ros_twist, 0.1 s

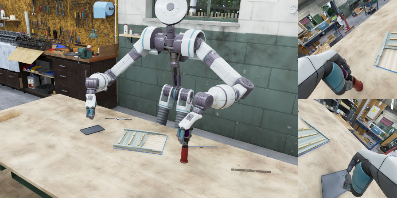R 710 -231 854, 0 0 -100, 87 50 0, 0, tips 24 44 133, 27 73 136, 8 54 93. L 683 478 898, -4 -1 -100, -98 21 3, 23, tips 22 -30 152, 33 -73 154, 7 -74 154. Base. Camera 1916 1054 1608, -78 -53 -33, -56 82 3

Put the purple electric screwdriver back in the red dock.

right_twist: {linear: {x: 0.000, y: 0.000, z: 0.000}, angular: {x: 0.00, y: 0.00, z: 0.00}}
right_gripper: {position: 0.000}
right_thumb: {thumb_x: 0.000, thumb_y: 0.000, thumb_z: 0.000}
right_index: {index_x: 0.000, index_y: 0.000, index_z: 0.000}
right_middle: {middle_x: 0.000, middle_y: 0.000, middle_z: 0.000}
left_twist: {linear: {x: 0.000, y: 0.000, z: 0.000}, angular: {x: 0.00, y: 0.00, z: 0.00}}
left_gripper: {position: 0.008}
left_thumb: {thumb_x: -0.024, thumb_y: 0.143, thumb_z: 0.071}
left_index: {index_x: 0.012, index_y: -0.054, index_z: 0.020}
left_middle: {middle_x: 0.008, middle_y: -0.075, middle_z: 0.044}
cmd_vel: {linear: {x: 0.000, y: 0.000}, angular: {z: 0.00}}
